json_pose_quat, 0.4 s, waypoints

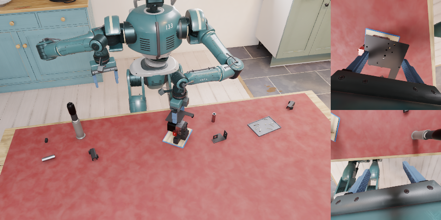R 285 -271 273, 0 0 -100, 16 -99 0, 85. L 417 53 128, 0 0 -100, -82 57 0, 86. Base. Camera 1341 -159 1029, -73 12 -68, 17 99 -1
{"right": {"position": [0.285, -0.271, 0.273], "rotation": [0.001, -0.997, -0.079, 0.000], "gripper": 0.085}, "left": {"position": [0.417, 0.053, 0.128], "rotation": [0.001, -0.464, 0.886, 0.001], "gripper": 0.086}, "base": [0.000, 0.000, 0.000]}

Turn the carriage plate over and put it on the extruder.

{"right": {"gripper": 0.084}, "left": {"position": [0.418, 0.053, 0.120], "gripper": 0.076}}
